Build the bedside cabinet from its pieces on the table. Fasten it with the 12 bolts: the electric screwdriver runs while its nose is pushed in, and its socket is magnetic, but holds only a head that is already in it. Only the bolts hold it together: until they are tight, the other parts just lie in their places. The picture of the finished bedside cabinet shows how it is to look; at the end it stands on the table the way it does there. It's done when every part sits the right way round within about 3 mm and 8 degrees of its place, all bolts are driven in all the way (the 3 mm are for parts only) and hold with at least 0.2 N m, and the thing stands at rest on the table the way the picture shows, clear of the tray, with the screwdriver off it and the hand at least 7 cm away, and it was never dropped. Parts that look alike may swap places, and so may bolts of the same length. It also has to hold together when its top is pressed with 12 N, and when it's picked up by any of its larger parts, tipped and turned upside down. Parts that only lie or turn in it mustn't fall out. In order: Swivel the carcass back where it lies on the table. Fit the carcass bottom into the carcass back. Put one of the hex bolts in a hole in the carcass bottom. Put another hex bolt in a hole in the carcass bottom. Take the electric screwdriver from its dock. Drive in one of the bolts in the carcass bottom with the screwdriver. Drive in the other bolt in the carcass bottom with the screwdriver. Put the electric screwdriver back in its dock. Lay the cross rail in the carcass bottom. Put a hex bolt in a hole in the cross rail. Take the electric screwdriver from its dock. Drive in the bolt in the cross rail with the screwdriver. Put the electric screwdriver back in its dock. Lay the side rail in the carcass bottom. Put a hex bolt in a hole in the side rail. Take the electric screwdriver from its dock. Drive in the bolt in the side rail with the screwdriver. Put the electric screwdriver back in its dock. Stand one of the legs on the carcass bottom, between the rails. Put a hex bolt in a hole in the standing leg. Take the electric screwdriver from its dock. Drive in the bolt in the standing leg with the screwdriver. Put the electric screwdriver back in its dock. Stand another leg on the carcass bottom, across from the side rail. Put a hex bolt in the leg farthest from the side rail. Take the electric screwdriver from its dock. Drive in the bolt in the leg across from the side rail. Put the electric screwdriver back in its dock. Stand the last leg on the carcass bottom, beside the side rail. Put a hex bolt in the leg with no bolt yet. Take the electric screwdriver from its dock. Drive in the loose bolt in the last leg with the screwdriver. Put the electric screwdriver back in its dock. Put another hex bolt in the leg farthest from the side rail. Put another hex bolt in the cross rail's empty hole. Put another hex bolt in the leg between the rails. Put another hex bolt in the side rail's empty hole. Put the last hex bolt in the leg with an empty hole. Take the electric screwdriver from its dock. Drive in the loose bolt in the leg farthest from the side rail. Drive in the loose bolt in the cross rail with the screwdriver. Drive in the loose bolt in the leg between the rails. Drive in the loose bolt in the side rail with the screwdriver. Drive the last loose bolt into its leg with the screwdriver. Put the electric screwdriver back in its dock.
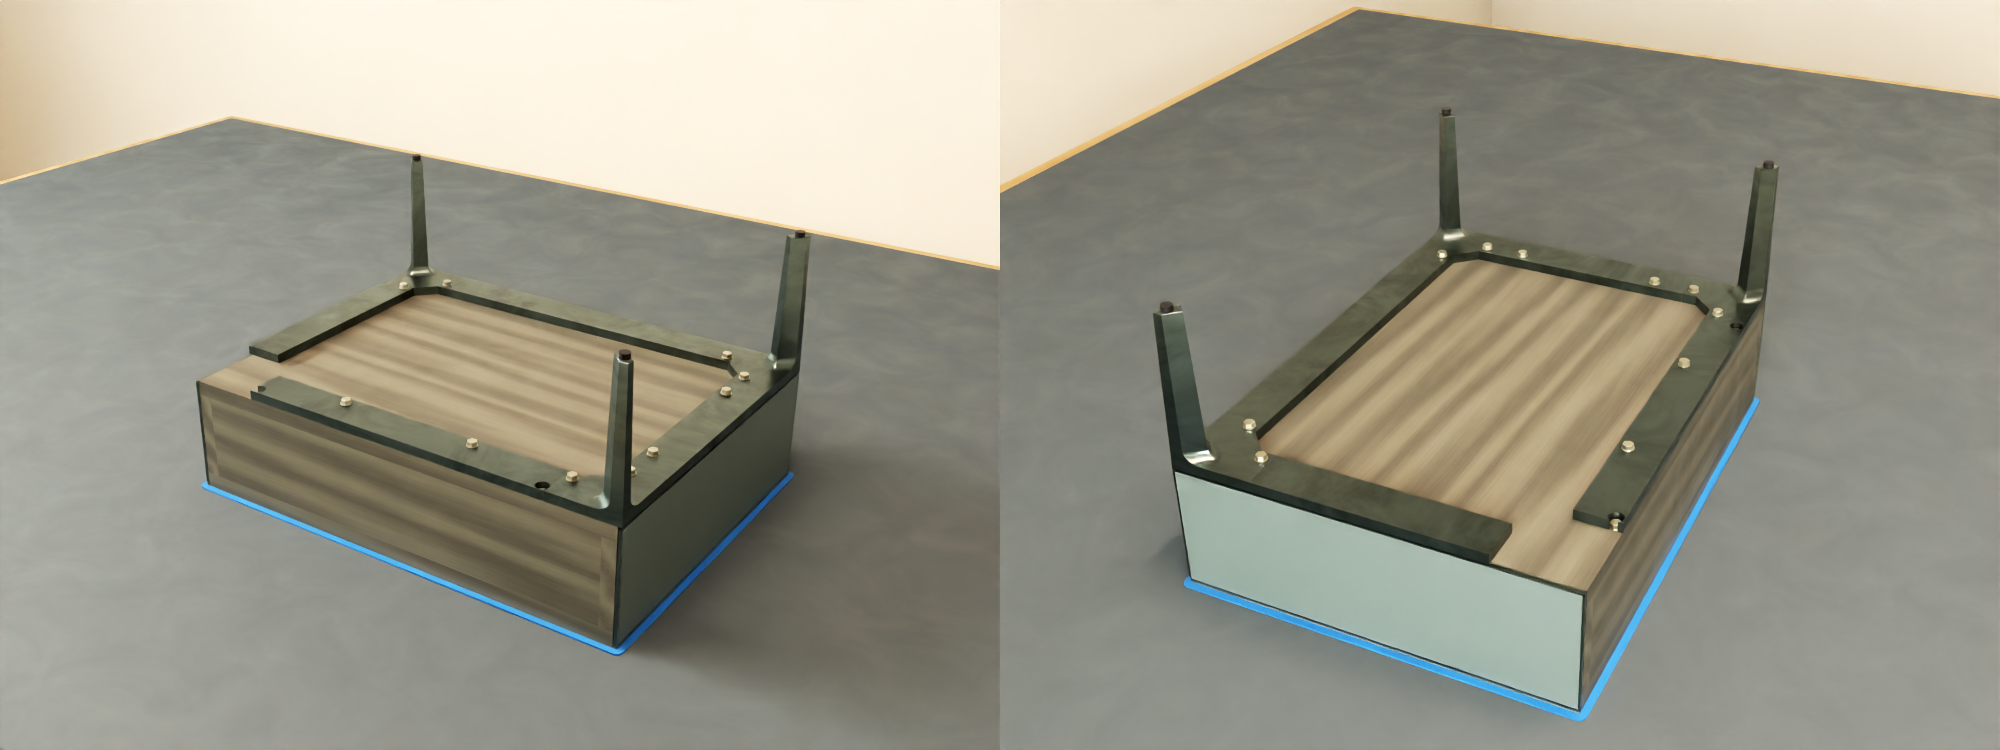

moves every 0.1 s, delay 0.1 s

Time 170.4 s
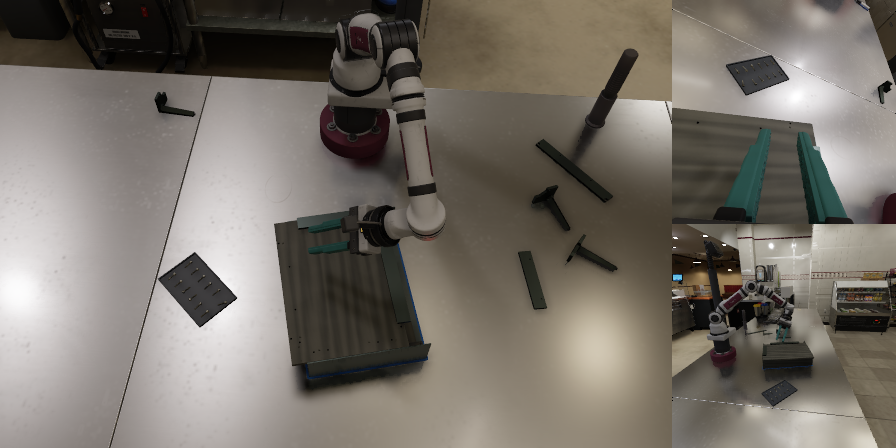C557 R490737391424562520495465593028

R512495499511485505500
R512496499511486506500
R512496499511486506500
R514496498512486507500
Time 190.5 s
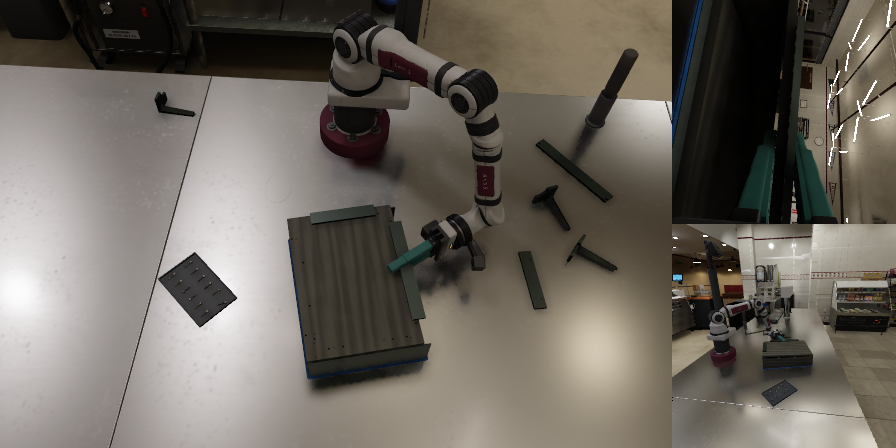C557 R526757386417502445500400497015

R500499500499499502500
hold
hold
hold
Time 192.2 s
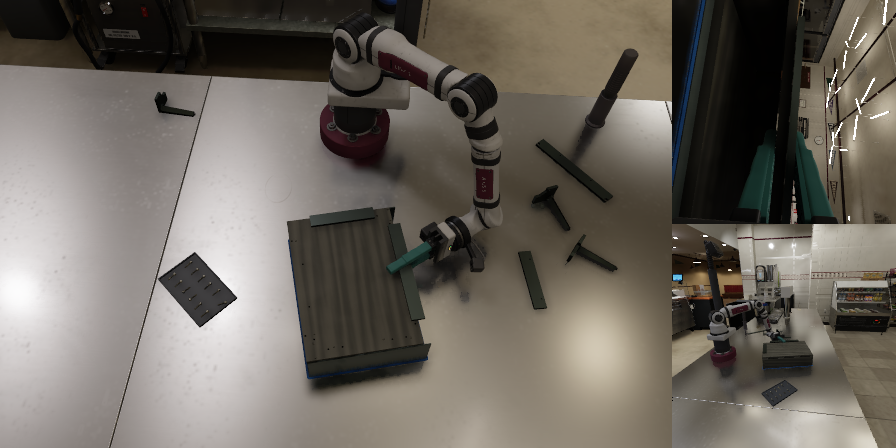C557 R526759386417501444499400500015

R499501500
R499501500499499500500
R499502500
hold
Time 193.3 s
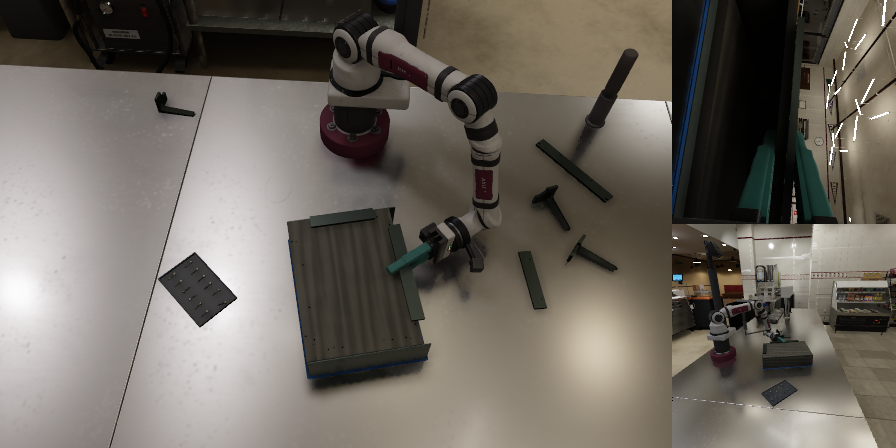C557 R526760386417501444499400500015

hold
hold
hold
hold
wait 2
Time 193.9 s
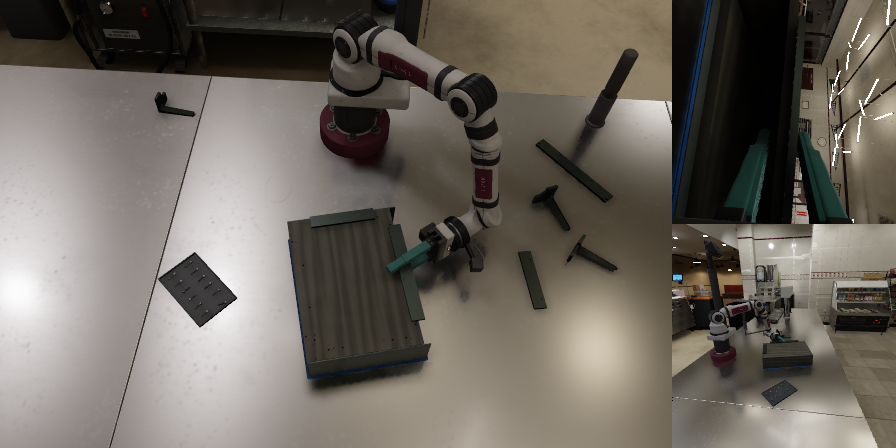C557 R526760386417502444498400499028

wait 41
R500500500500500500472
hold
hold
hold
hold
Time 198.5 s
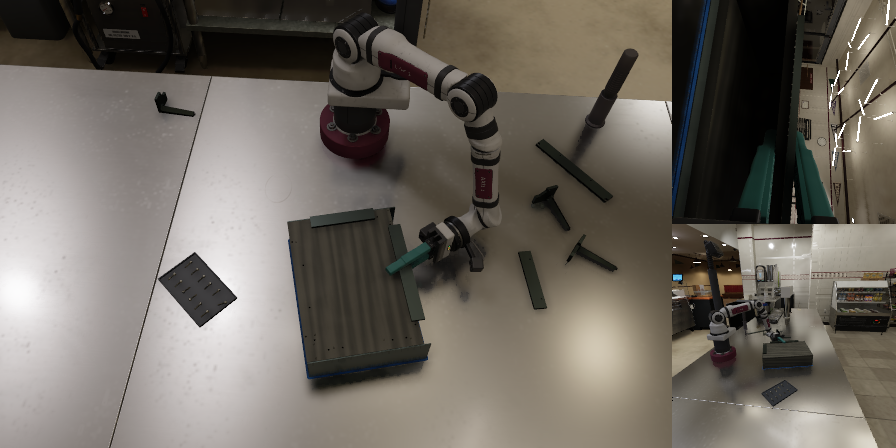C557 R526760386417501444499400500015

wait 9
R500500500
R500499500
hold
R499499500
R499500500
R499501500
hold
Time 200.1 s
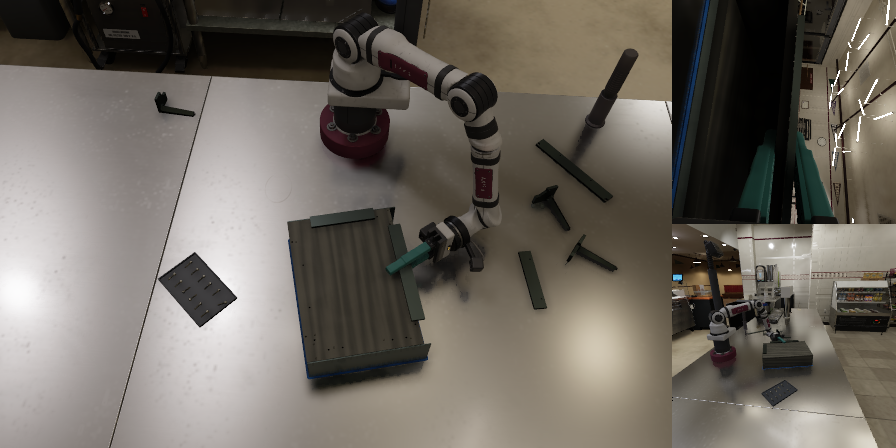C557 R526760386417502444498400500015

hold
hold
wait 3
R499501500500500499514
R499501500500500499513
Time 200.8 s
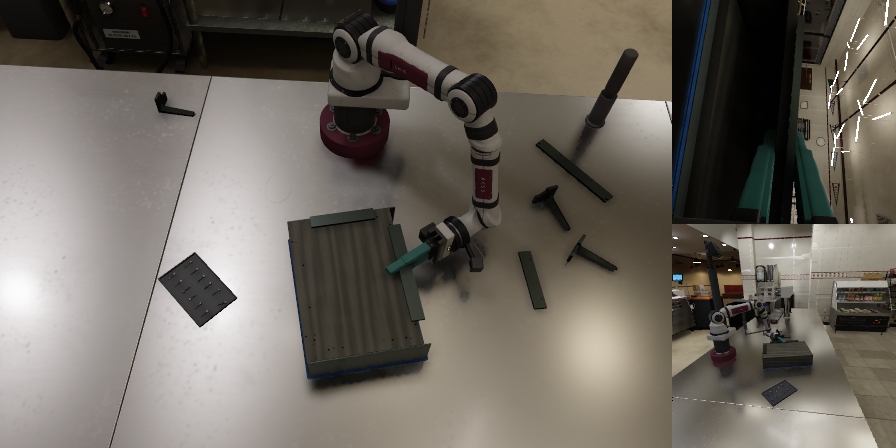C557 R526760386417501444499400500016

hold
hold
hold
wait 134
R502499501
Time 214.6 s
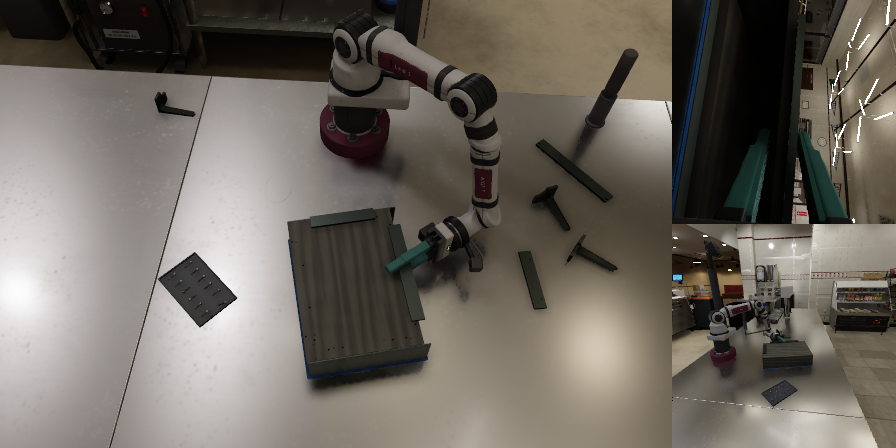C557 R526760386417502444498400500028

R506499503
R511499507
R516498511
R521498515
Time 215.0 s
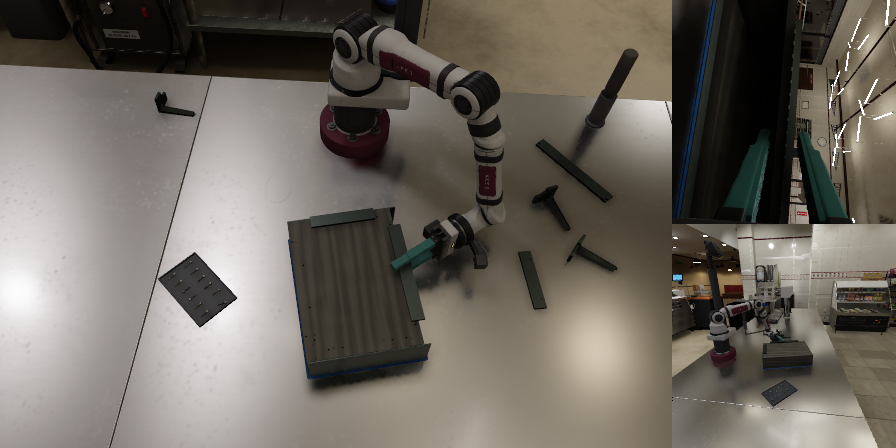C557 R530760389417502444498400500028

R525498518
R524494518
R521487515
R514479510499502499500
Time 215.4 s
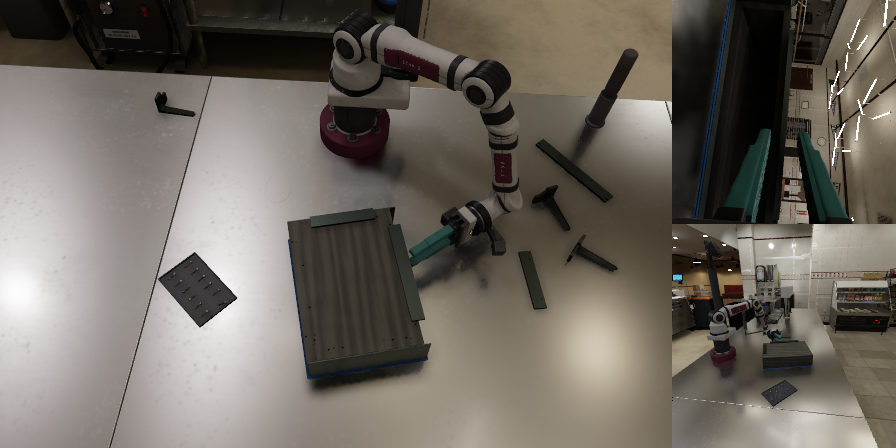C557 R539758395417502444498400500028

R505474505498503498500
R495474501496506495500
R487476498495509493500
R481481497493511492500
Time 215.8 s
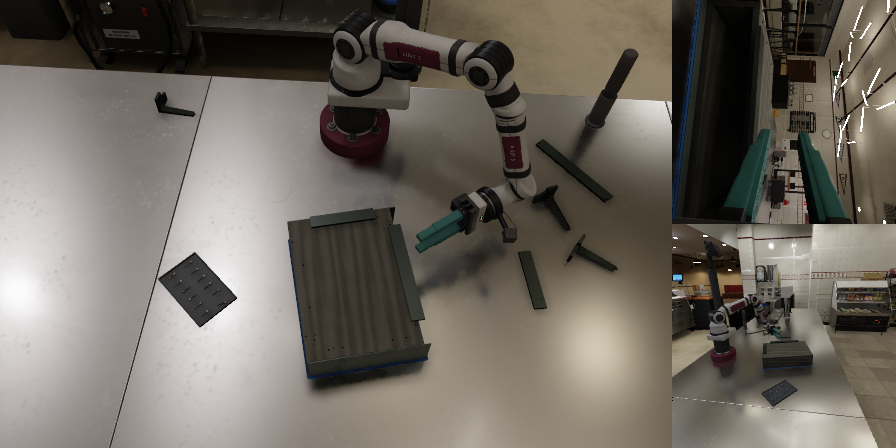C557 R539746397413505450491400504028

R478486496491512491500
R476490496490513490500
R477490496490514490500
R478492497490514490500
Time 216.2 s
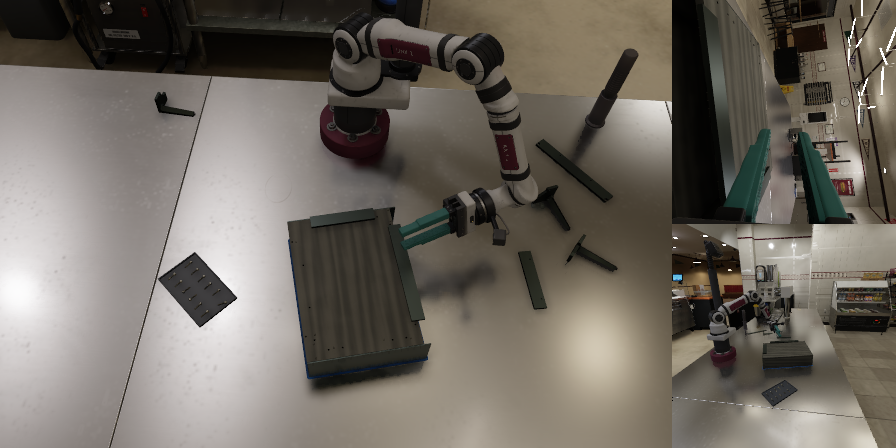C557 R530742395408512463481404518028

R478495498489514491500
R479497498489513491500
R481497499489514492500
R481497499489514492500
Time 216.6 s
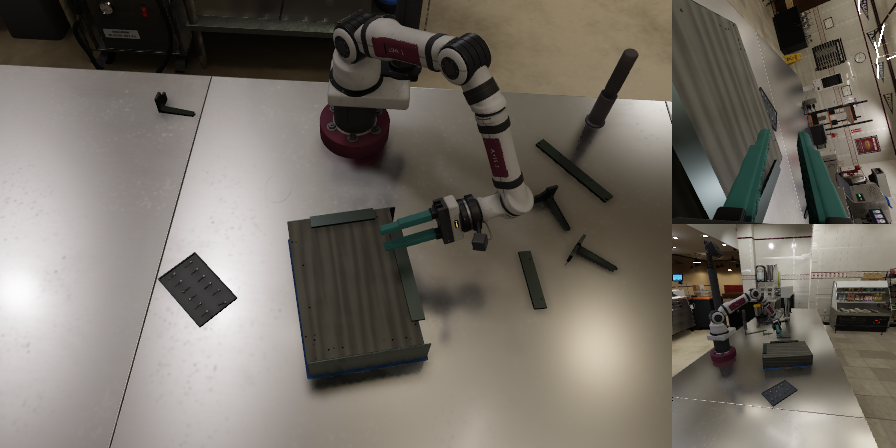C557 R521740394404521480473411537028

R481497500489514492500
R481498500489514493500
R483500500489514493500
R483502500489514493500
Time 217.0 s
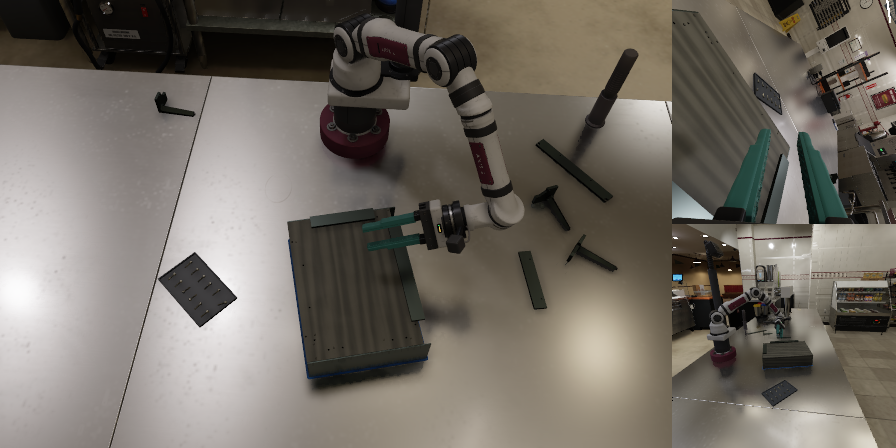C557 R513739394405531498474423559028

R483502499489514494500
R483502499488514495500
R484502500488515495500
R485502500488515495500
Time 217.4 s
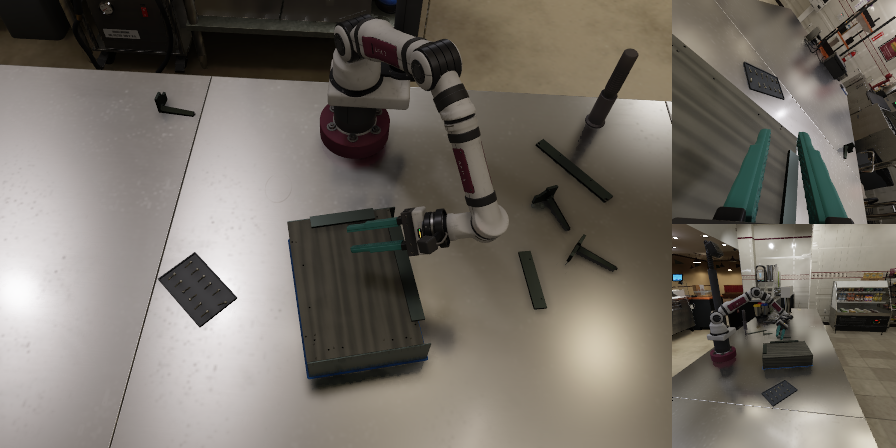C557 R506740394408538510481435573028

R485502500489514495500
R485502499489514495500
R484503499489515496485
R485503499488515496500
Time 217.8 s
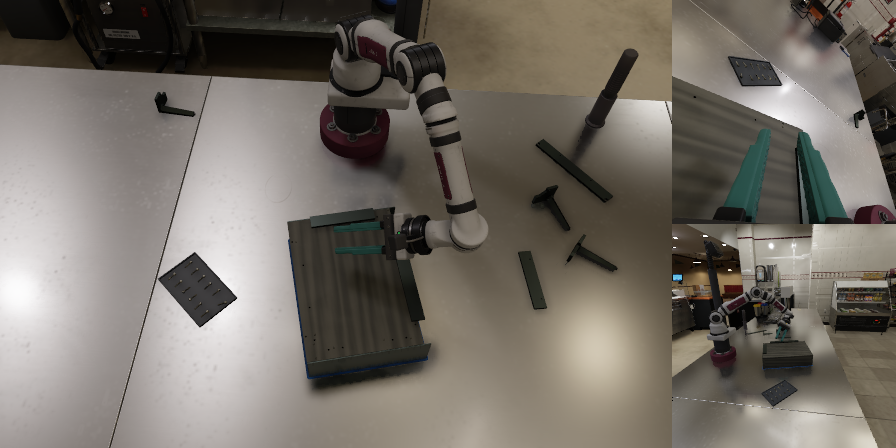C557 R500741394415548522494449586028

R486504499488515496500
R486504499489516497500
R486505500489516497500
R487504499489515497500
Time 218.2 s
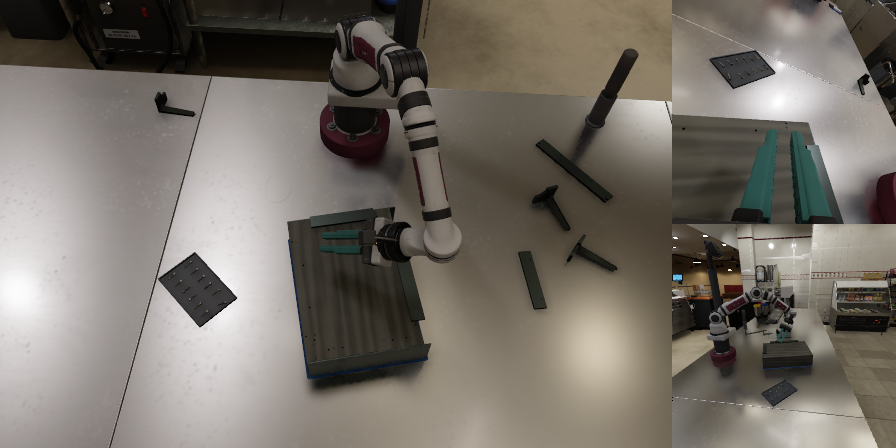C557 R493743394425557534515466593013

R487504498489515498500
R486504497489516498500
R486505497489516498500
R485505497489516498500
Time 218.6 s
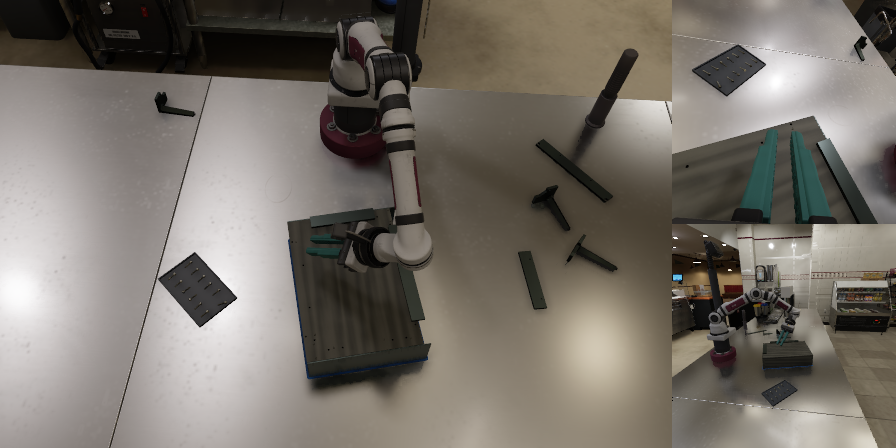C557 R488744393434565539533478592013

R485505497489516499500
R485504497489516499500
R486503498489516499500
R486503497490516499500
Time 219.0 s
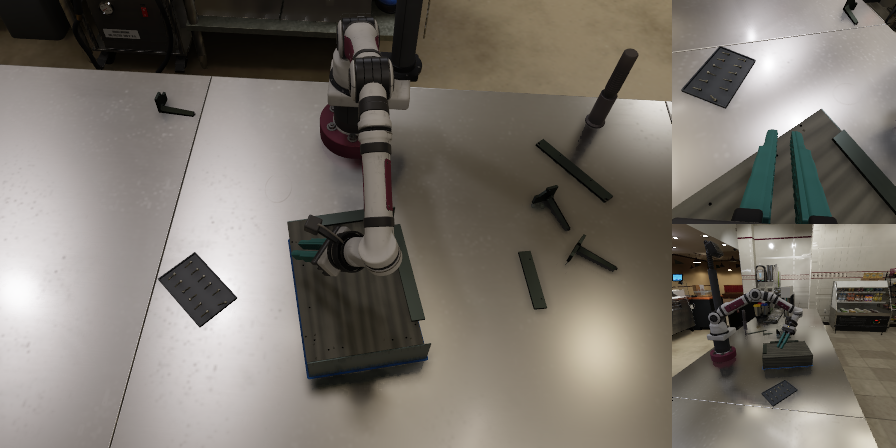C557 R481746391447573543556493582013

R486504497490516499500
R485504496490517499500
R484503496490517500500
R484502496490517500500
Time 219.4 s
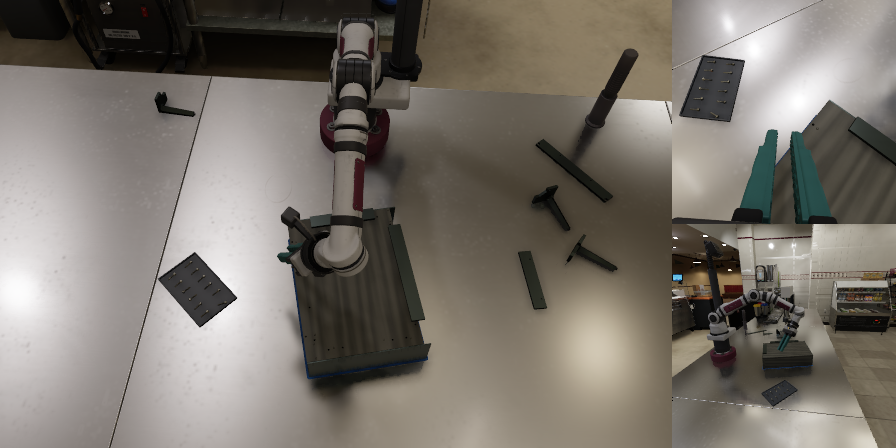C557 R475748390459580543575502566013

R484502495490516500500
R483503495490517500500
R483504496491517500500
R482504496491517500500
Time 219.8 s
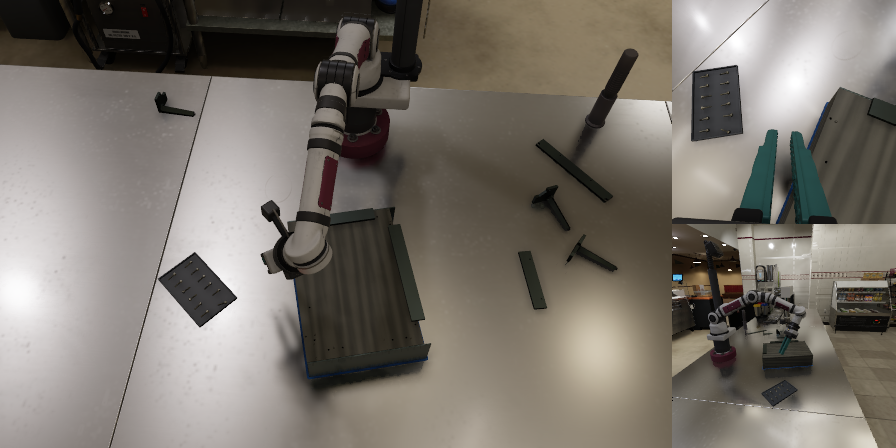C557 R468749388470586541589510545013

R482504495491517500500
R482504494490517500500
R482505495491517500500
R481506495491517500500
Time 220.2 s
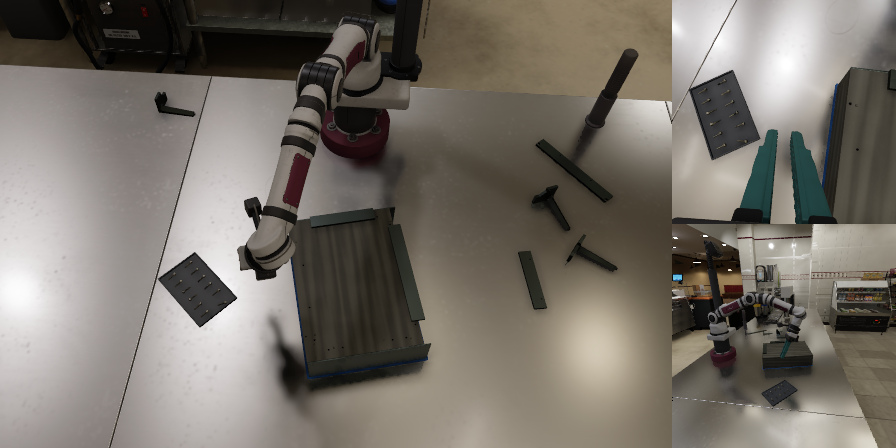C557 R460751386480591536597514520013

R480506495491517500500
R479505496491517500500
R479504497491517500500
R479504497491518500500
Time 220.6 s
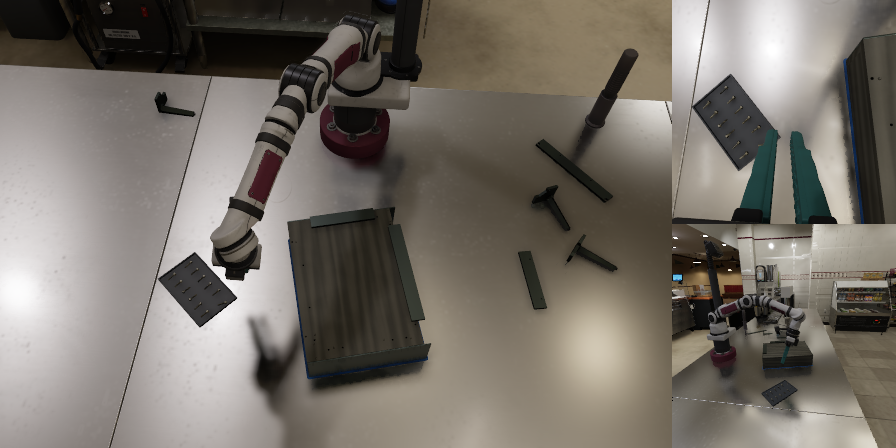C557 R452753385488595528599515493013

R479505496492518500500
R478506496492518500500
R478505496492517500500
R477506497492517500500
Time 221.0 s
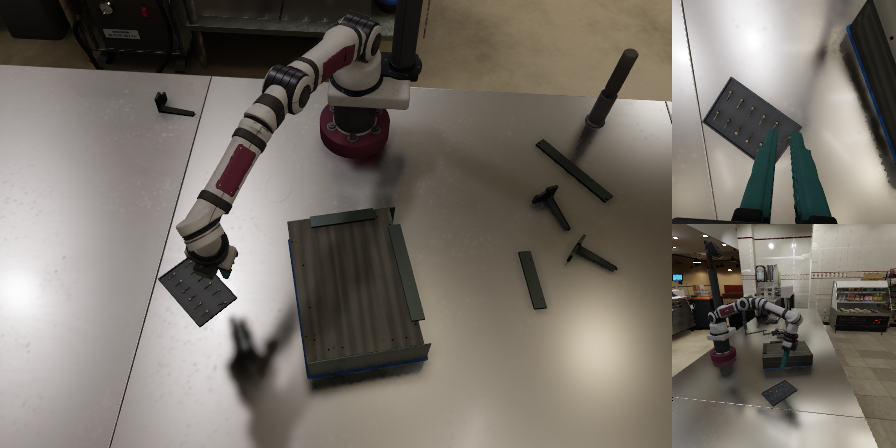C557 R444755383494598520594512469013

R476506497491518501500
R474507499491518500500
R474507500492518500500
R476507500493516500500
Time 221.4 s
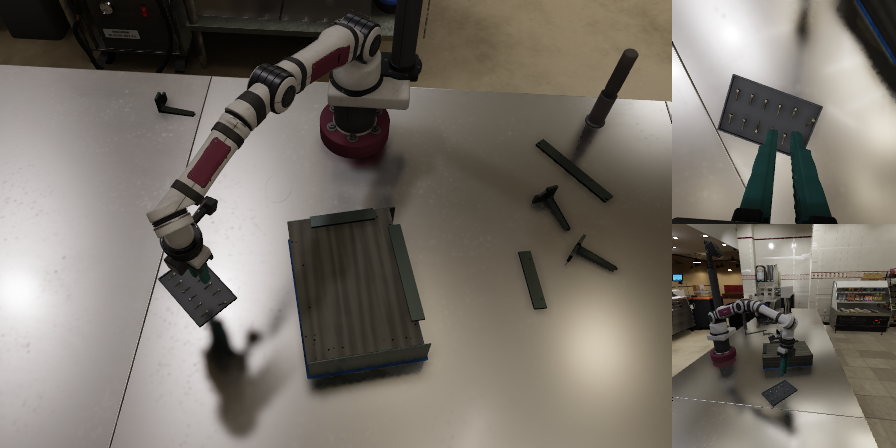C557 R434758383498600510583507444013

R479506499493514500500
R483505500494511500500
R489503501496508500500
R494502500498504500500
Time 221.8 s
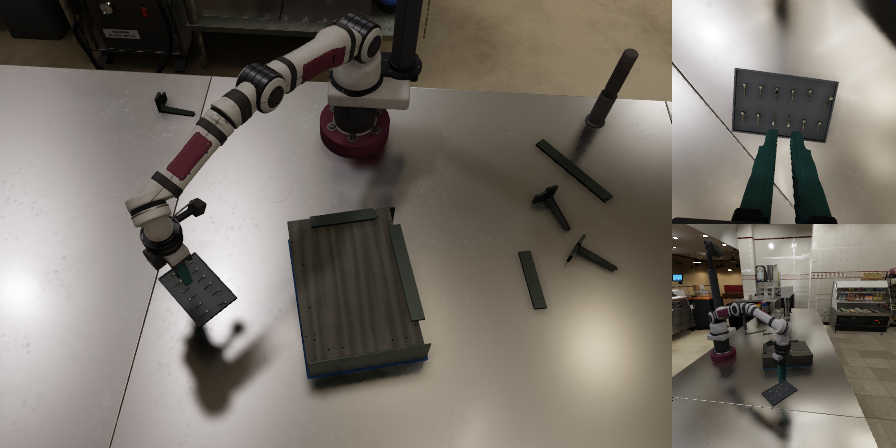C557 R425760383500600501570501429013

hold
hold
R500499500500500501500
hold
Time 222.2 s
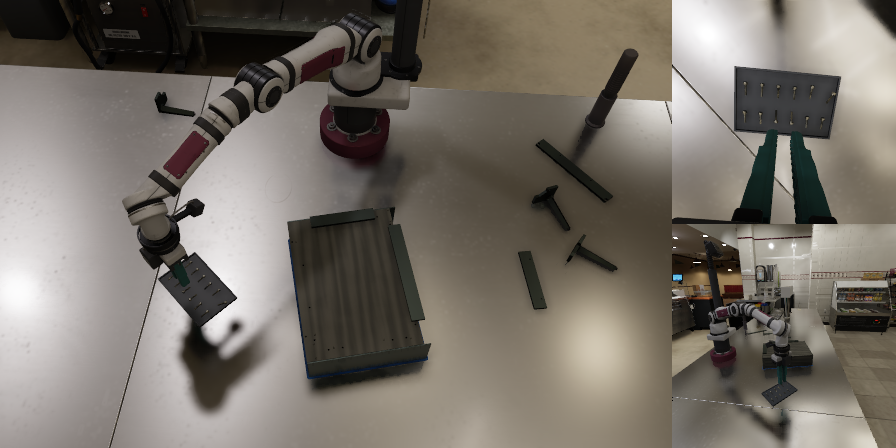C557 R425761383500600500569500428013

hold
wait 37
R499501501
R496507503498499502500
R493513507496499504500
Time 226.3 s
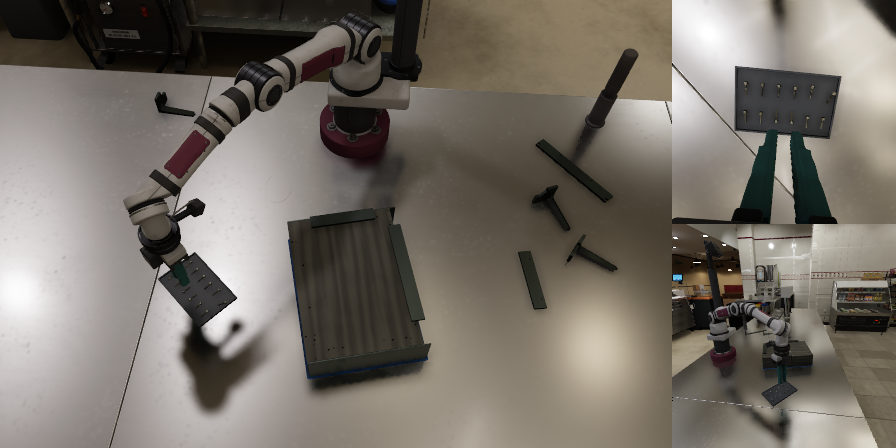C557 R424761383499600500569501428013

R491521512493499507500
R491526516491499509500
R495521516492499509500
R498512512494500506500
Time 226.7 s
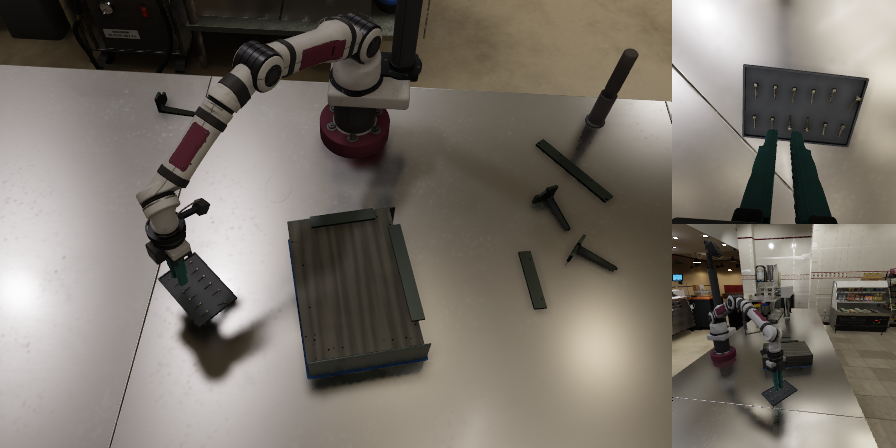C557 R421770389489599490570500429013

R499505507497500503500
R499502502
hold
R500500500500500500500
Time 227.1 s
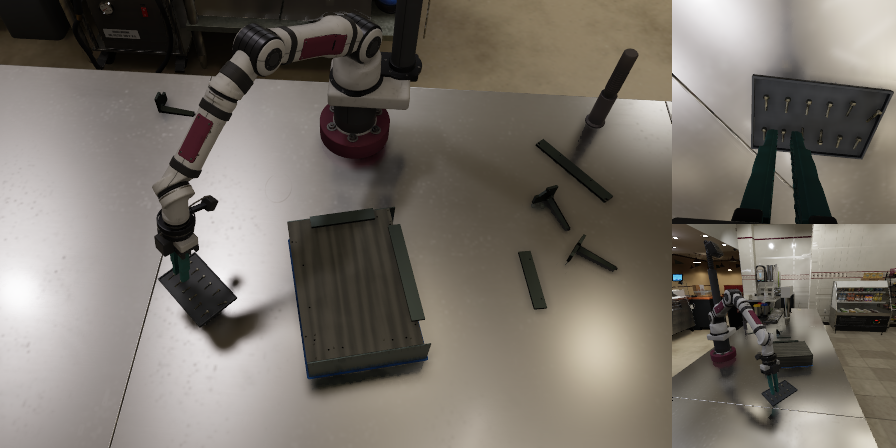C557 R421772391485598486570500429013

hold
hold
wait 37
R500503500
R500507499
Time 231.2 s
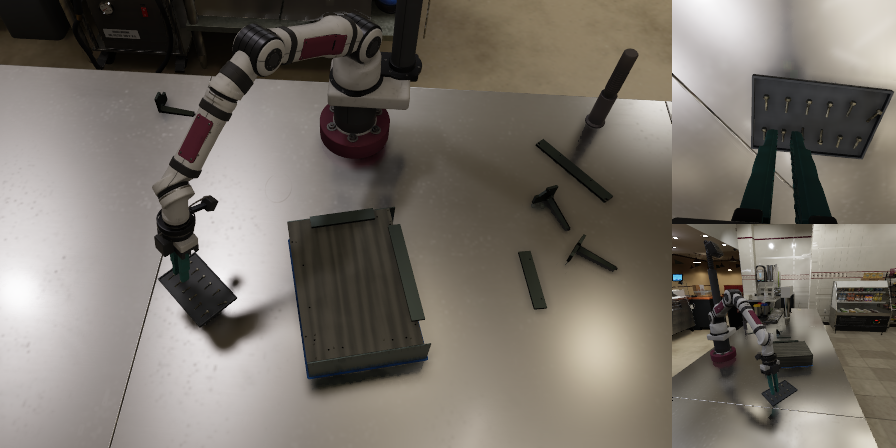C557 R421772391485598486570500429013

R499510499
R499511499500501500500
R499508499
R500505500
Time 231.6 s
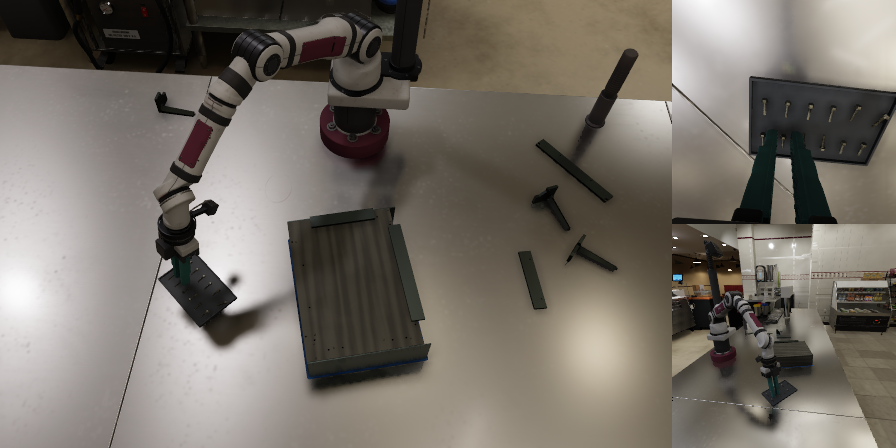C557 R420777391485598486570500428013

R500503500
hold
R500500500
R500500500500500500487
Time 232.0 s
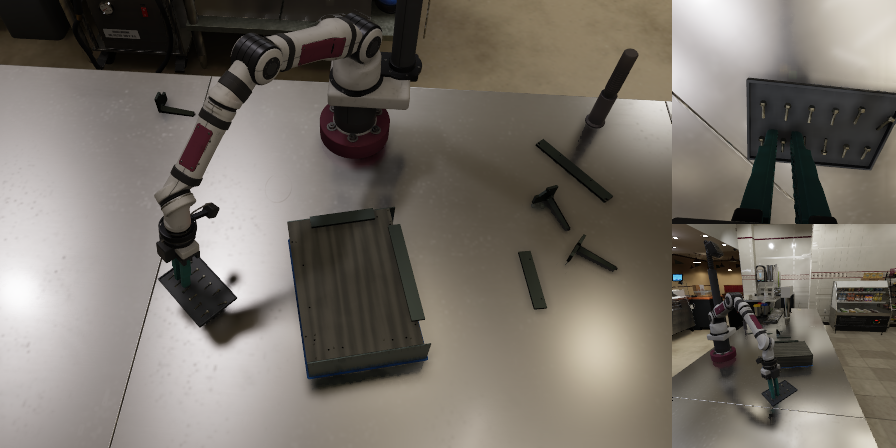C557 R420778391485598486570500428013

hold
hold
hold
hold
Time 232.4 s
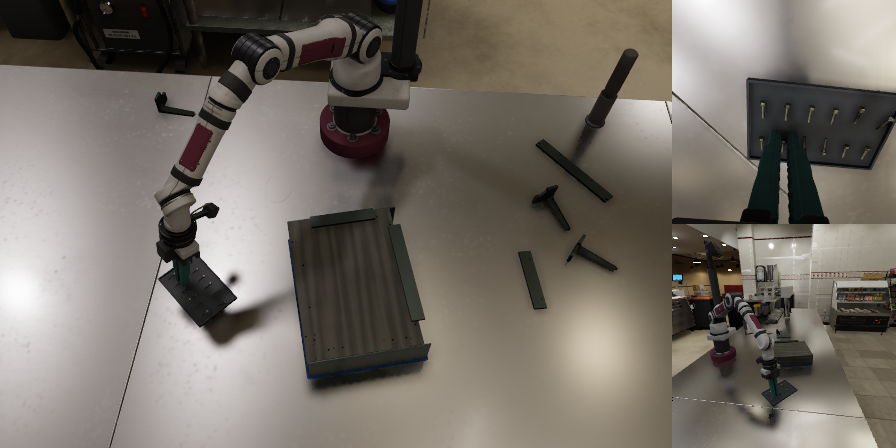C557 R420778391485598486570500428006

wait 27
R500498500
R499495500
R501490500
R504486500500502498500
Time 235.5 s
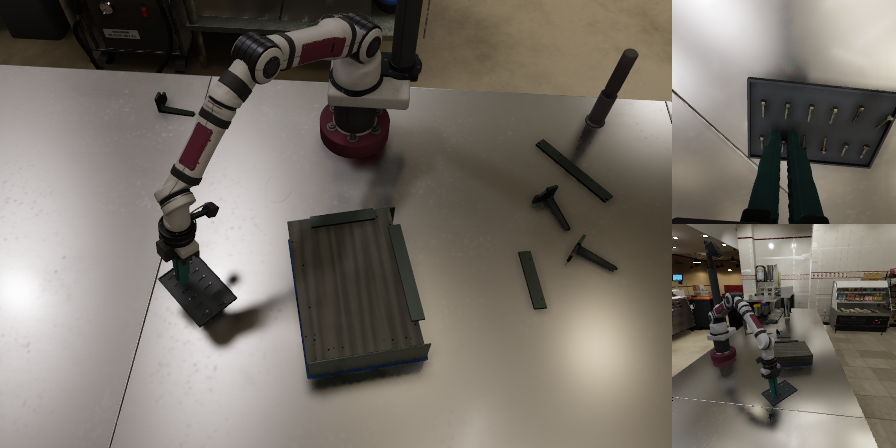C557 R420776391485598486570500428006

R509486498500504496500
R513487495499507494500
R517491493499509491500
R520494493499511489500
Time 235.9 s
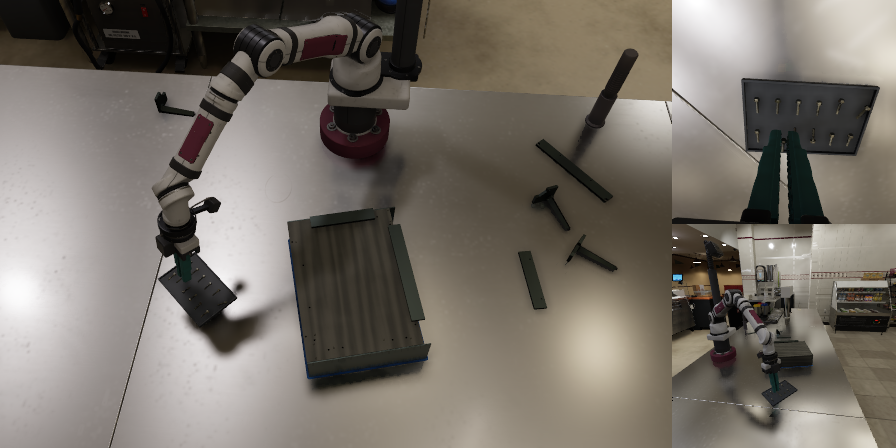C557 R424771390489598486565497424006

R524497492499512487500
R525498491499513486500
R525498490499513486500
R525497489499513486500
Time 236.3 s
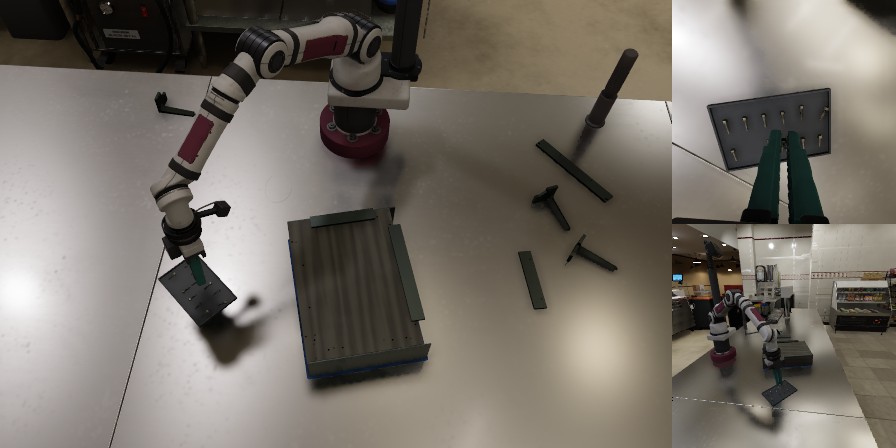C557 R434769386505599485547485413006

R526497488499512485500
R527497488499512485500
R528496488500512485500
R528495488500511485500
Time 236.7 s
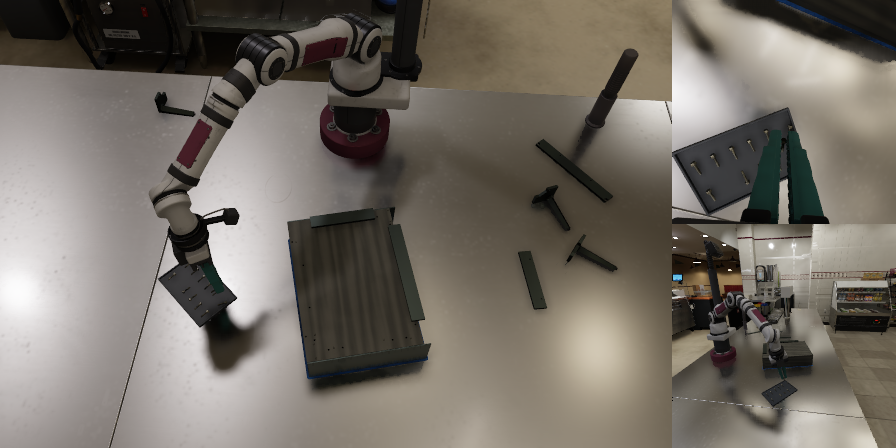C557 R445768381522596482527476407006

R526495487500511485500
R525495485499511484500
R525494485500510484500
R525492485500510484500
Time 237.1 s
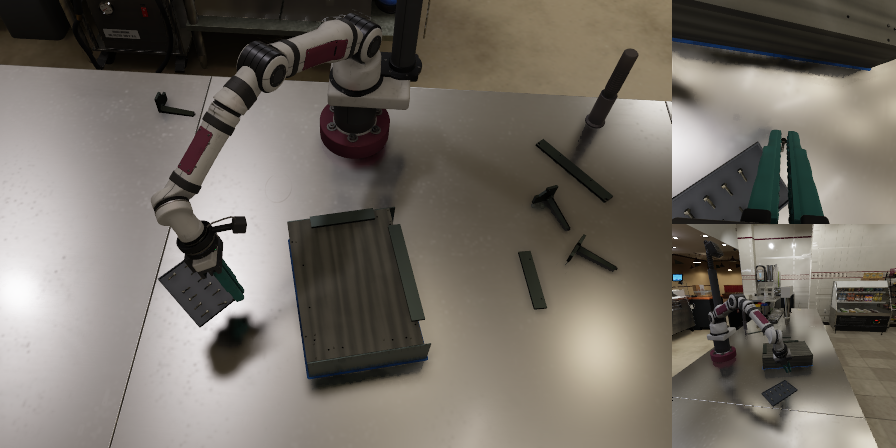C557 R455766376537590478509473404006

R525491486500510484500
R525491486500510483500
R524489485500509483500
R523488484500508483500
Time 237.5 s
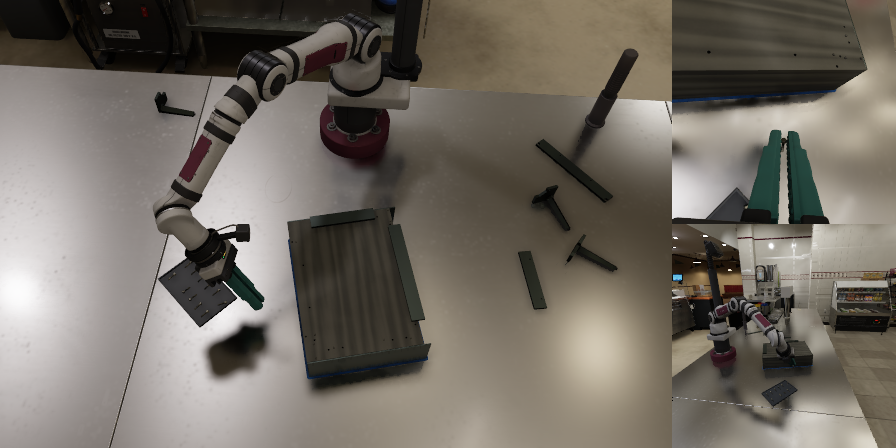C557 R467762369555578471486475404006

R523486484500508483500
R523486483501508483500
R521485484501508482500
R520484485500507482500
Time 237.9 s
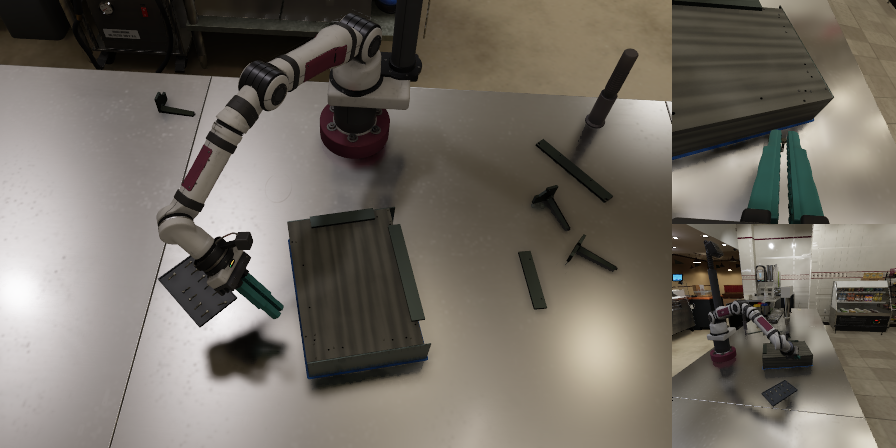C557 R477756362569564465470482406006

R519485486500506482500
R517486486500506482500
R514490487500505484500
R512494489500504486500
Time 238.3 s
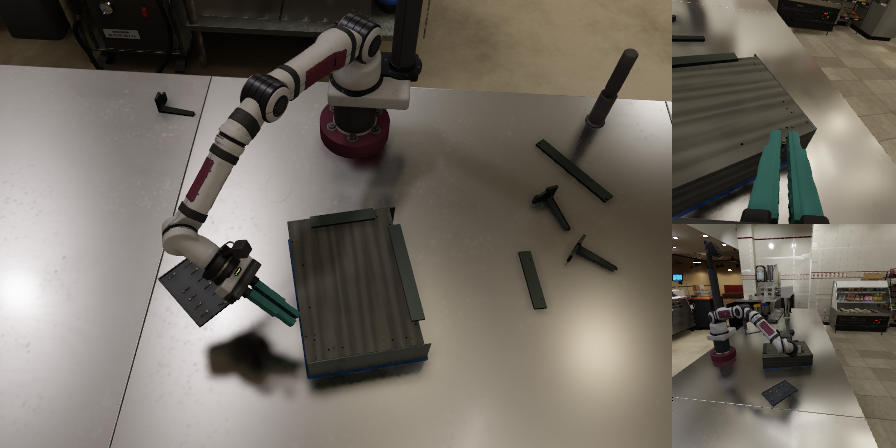C557 R485750356579545459458492410006

R509499492500503489500
R506504496500502493500
R503507498500501496500
R501507499
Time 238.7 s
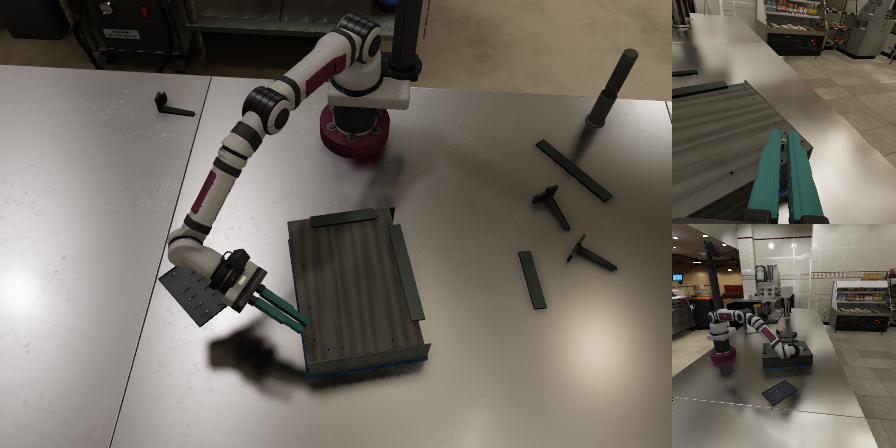C557 R488750353583534457454498411006

R500505500500501500500
hold
hold
hold
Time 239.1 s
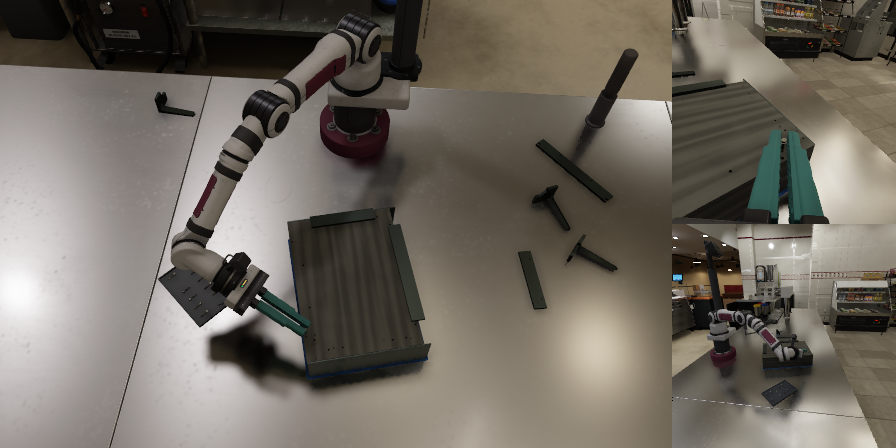C557 R488751353583534456454498411006

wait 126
R500501500
R499503500
R498505500
R498506500
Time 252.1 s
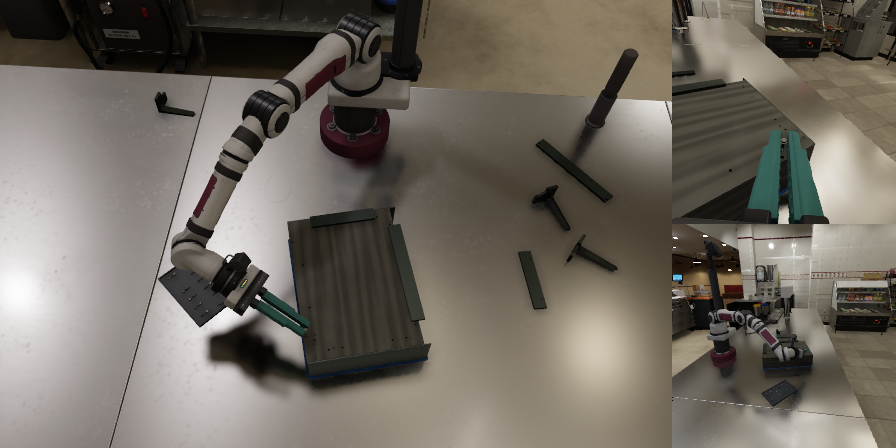C557 R488752353583534456454498411006

R499506500
R500505500
R500503500
hold
